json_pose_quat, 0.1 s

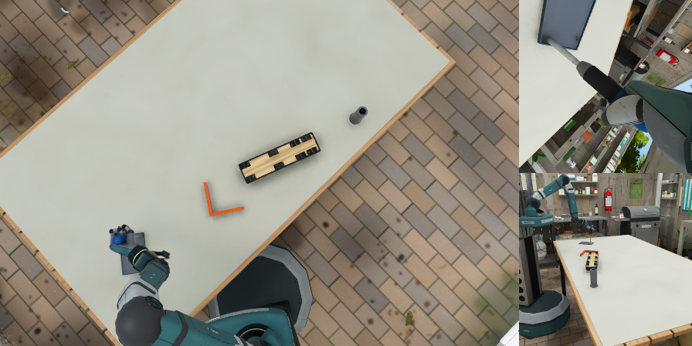R 503 372 176, 96 8 -26, -15 96 -24, 0, tips 36 63 103, 19 35 71, 5 36 69. Base. Camera 432 -86 1386, 11 -3 -99, -22 -98 1
{"arm": {"position": [0.503, 0.372, 0.176], "rotation": [0.605, -0.132, 0.783, -0.051], "gripper": 0.000, "thumb": [0.036, 0.063, 0.103], "index": [0.019, 0.035, 0.071], "middle": [0.005, 0.036, 0.069]}, "base": [0.000, 0.000, 0.000]}

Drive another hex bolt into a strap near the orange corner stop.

{"arm": {"position": [0.500, 0.377, 0.175], "rotation": [0.606, -0.136, 0.783, -0.048], "thumb": [0.034, 0.065, 0.101], "index": [0.021, 0.045, 0.058], "middle": [0.006, 0.045, 0.054]}}
